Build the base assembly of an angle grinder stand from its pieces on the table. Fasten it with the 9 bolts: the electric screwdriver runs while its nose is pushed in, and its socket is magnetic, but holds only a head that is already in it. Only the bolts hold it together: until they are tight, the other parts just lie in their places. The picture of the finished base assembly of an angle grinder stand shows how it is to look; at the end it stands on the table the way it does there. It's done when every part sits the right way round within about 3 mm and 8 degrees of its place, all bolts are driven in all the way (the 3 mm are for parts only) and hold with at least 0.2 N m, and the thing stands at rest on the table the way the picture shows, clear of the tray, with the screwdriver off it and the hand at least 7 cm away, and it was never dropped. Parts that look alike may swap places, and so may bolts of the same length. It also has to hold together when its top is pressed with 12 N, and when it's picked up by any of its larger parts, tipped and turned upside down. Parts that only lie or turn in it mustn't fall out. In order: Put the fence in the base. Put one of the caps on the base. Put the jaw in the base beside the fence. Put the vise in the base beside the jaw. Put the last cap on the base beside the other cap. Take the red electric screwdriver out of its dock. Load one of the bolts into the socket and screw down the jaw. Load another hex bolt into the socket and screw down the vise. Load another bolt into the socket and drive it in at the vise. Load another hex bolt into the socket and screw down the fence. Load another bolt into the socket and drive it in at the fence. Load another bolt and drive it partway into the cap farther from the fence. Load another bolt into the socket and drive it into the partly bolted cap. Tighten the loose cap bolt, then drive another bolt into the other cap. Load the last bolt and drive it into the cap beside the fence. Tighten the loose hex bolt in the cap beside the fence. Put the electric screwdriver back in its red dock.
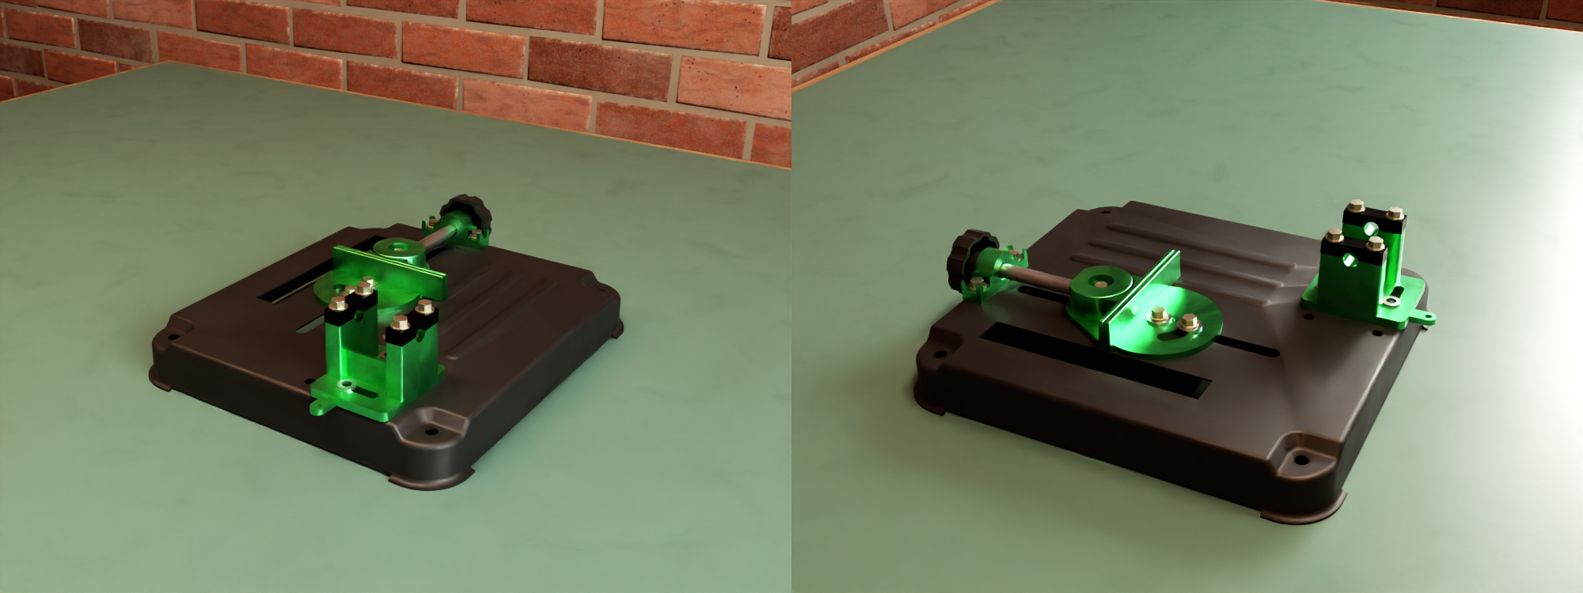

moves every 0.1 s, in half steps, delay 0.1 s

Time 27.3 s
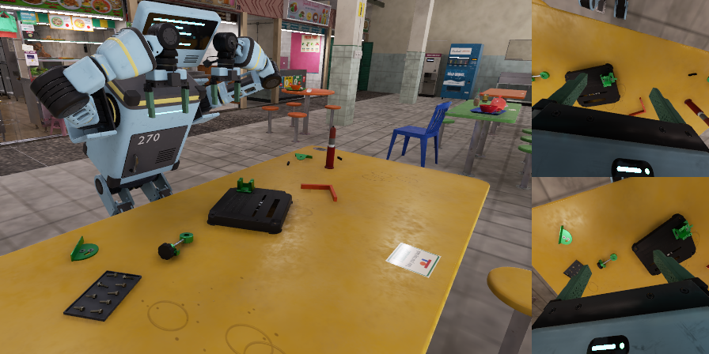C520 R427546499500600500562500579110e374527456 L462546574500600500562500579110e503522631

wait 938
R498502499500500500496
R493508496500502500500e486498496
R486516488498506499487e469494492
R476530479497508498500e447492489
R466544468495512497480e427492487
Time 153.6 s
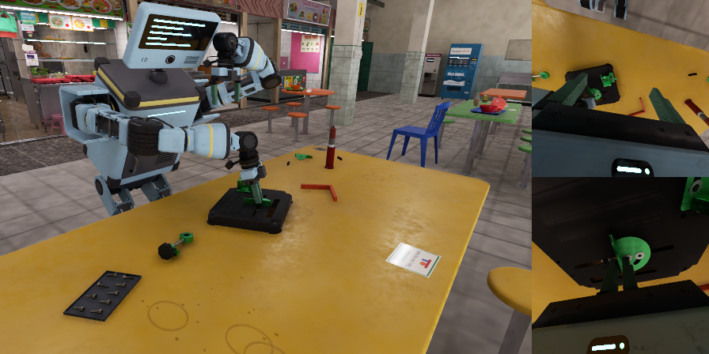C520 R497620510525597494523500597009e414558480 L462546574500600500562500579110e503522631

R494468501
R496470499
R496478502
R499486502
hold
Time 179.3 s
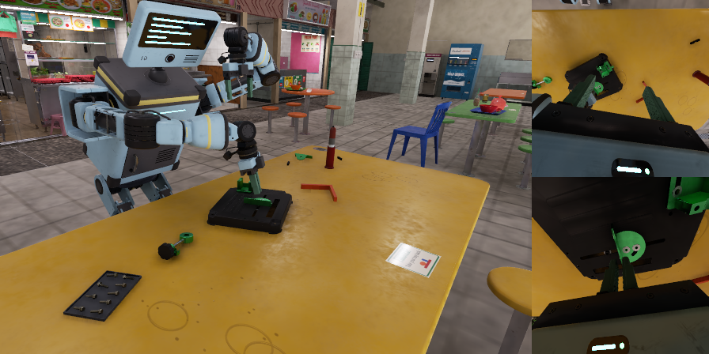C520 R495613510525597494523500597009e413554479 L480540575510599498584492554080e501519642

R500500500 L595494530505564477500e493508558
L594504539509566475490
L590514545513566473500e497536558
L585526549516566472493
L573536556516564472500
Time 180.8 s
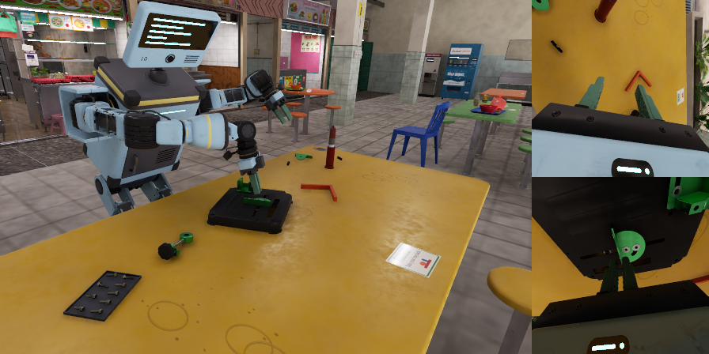C520 R495613510525597494523500597009e413554478 L526575621560579487531461413050e469554701

L503576564521530483500e400530549
Re499494502 L501576560519526482500
L499580559521524483500e407518532
Re499492502 L495576559520524484500
L491580561519522486500e416512518
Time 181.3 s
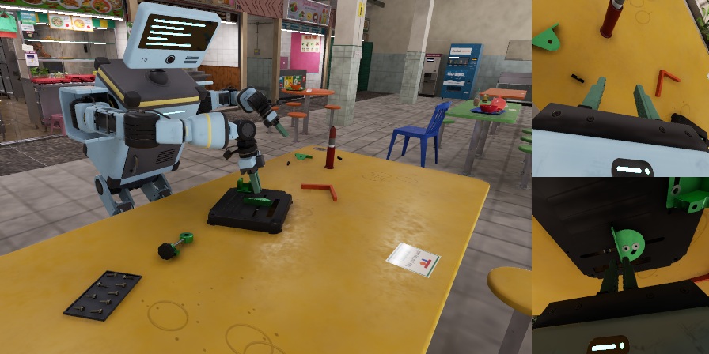C520 R495613510525597494523500597009e413554478 L526597638569571485502478403050e444558711

L487576559517522485500
L486580558519520486500e431510507
Re498492503 L489570553518516488500
L494562542514514490500e466516501
L500550529509510494500
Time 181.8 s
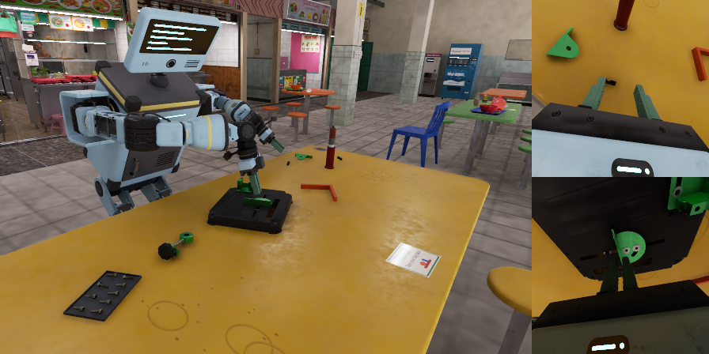C520 R495612510526596494523500597009e413553478 L523617653575564483481496402050e427560713

L507540519505506496500
L509522508
L507510500
hold
L503502499
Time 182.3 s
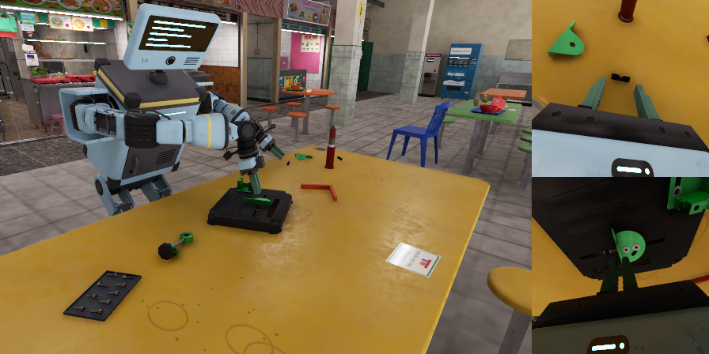C520 R495613510525597494523500597009e413553478 L525624656576563482477500403050e428563713

hold
hold
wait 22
L501500498
L506504499
L512510496
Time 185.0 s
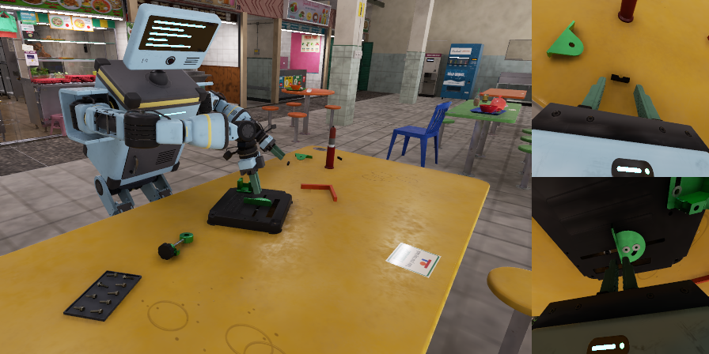C520 R495613510525597494523500597009e413553478 L525625656576563482477500403050e429563713

L522516493
L529520493501500498500
L525520495
L519516496
L511510498
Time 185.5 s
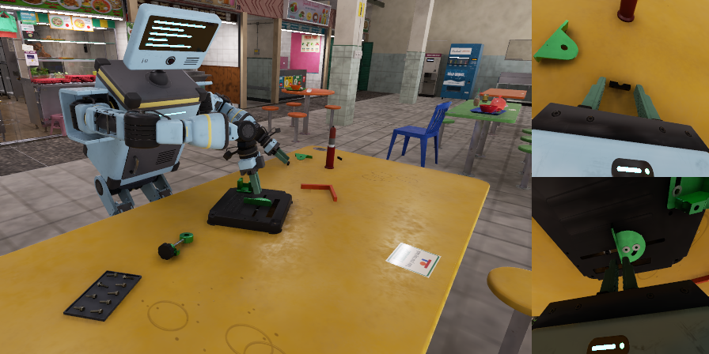C520 R495613510525597494523500597009e413553478 L532630655576563483477500403050e436566712

L507504497
hold
hold
L500500500502500501460
L500500500502500501460
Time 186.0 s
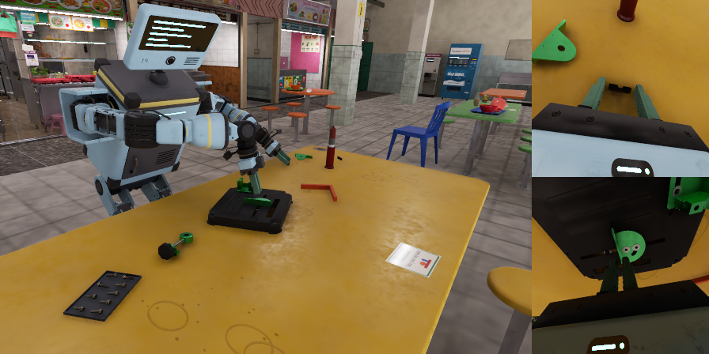C520 R495613510525597494523500597009e413553478 L532630654576563483477501403047e437566711

L498500499500500500460
L499500502500500500490
L500500500500500500490
L500498500500500500490e496504499
L500492500
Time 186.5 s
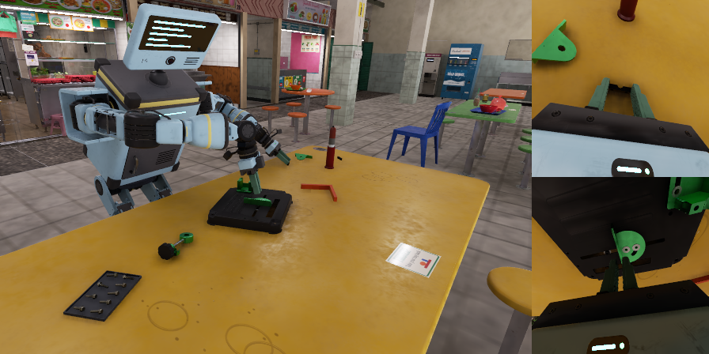C520 R495613510525597494523500597009e413553478 L532630654576563483477501403038e437567711

L500480500
L500470500
L500460500e495480504
L499460497
L500468500
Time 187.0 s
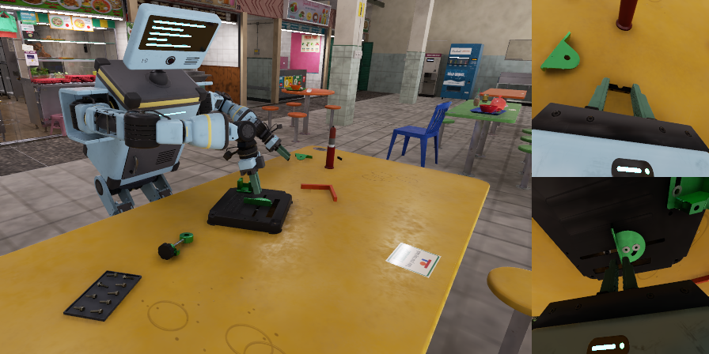C520 R495613510525597494523500597009e413554478 L532622654576563483477501403038e436562712

L500480500
L500492500
hold
hold
hold
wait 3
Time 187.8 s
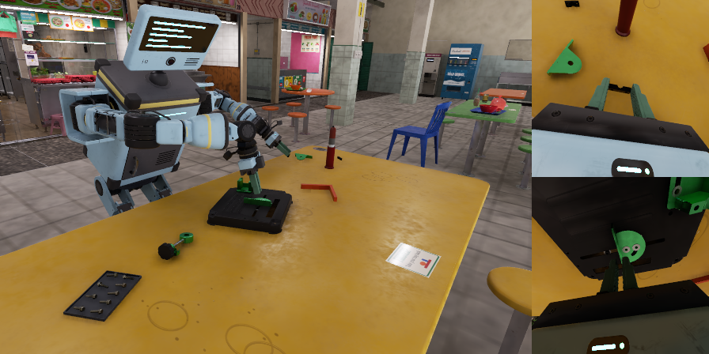C520 R495613510525597494523500597009e413554478 L532619654576563483477501403038e436560712

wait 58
R494498498 L497500493501500503500
R487494494 L494498484501500506500
R474488488 L489496469502500511500e527492496
R461482483 L482494455504500519500
R445476478 L474492435507500526500e567486487
R430470475 L465494419508500532500
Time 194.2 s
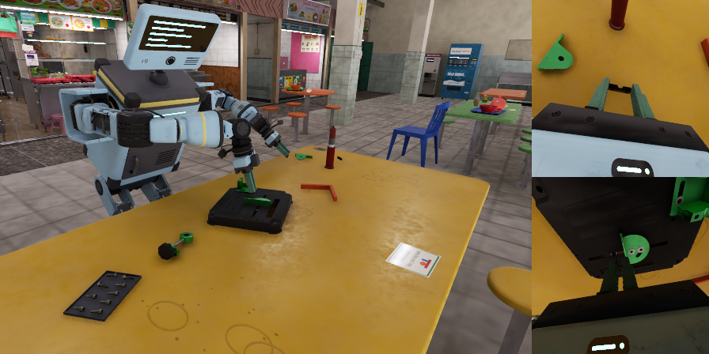C520 R488610508525597494523500597009e406550471 L529618646568572484477500403038e446558711

R423464471 L460492411508500534500e600492465
R420466469e433486449 L459492410509500537500
R431468471 L459490410509500537500e610496443
R442476476 L458488412509500537500
R462476482 L462484410507500536500e605480421
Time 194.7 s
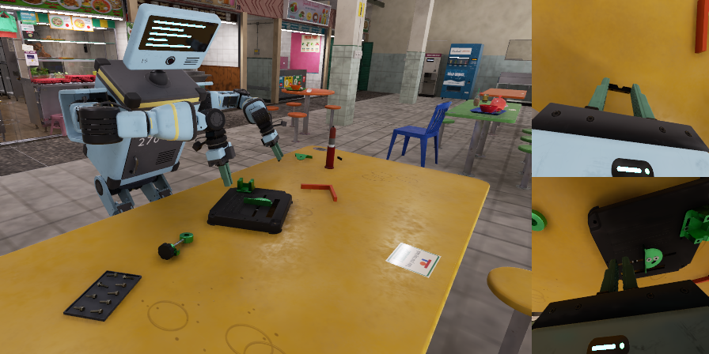C520 R468600500526596494523500597009e389544459 L518615622541591491477500403038e475555697

R473492490 L460492411509500537500
R486492496 L461486414508500534500
L460486416507500536500
L458486415507500536500e563490405
R500500500 L458484412507500536500
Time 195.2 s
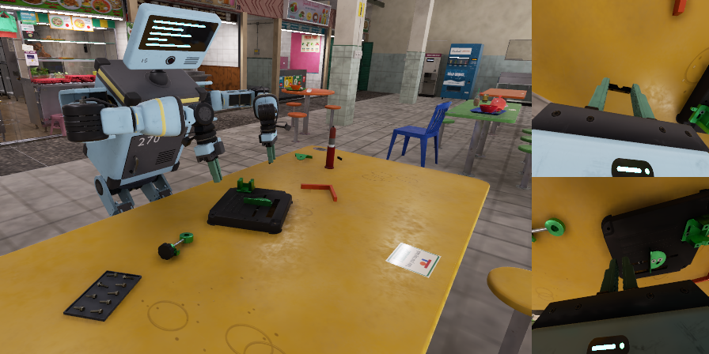C520 R463598498525597494523500597009e386544457 L507612598507600498477500403038e497551672

L459484410507500536500
L460482411507500536500
L459482413507500536500e531492396
L460482411507500536500
L463480411507500536500
